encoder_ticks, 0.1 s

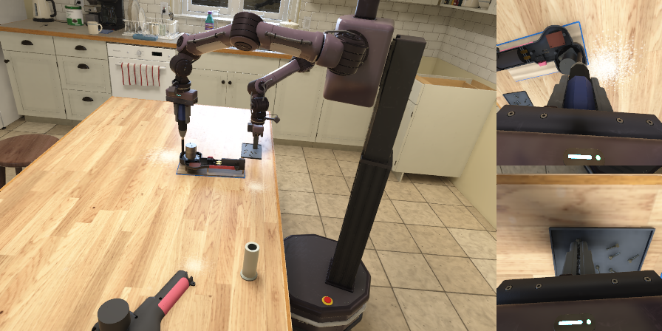R joints 58 27 -92 83 -69 -26 117, 423 -96 15, 0 0 -100, -42 91 0, 2. L joints 100 19 -127 55 -65 29 43, 633 218 209, 0 -5 -100, 100 8 0, 32. Torso joints 803. Base. Camera -20 1324 725, 27 -83 -48, -93 -36 9
2703,2354,1002,2997,1267,1747,3378,2,3182,2269,605,2669,1313,2374,2537,32,803,0,0,2048

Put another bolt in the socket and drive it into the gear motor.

2702,2354,1001,2995,1270,1747,3376,0,3186,2279,611,2687,1313,2364,2543,0,802,0,0,2048
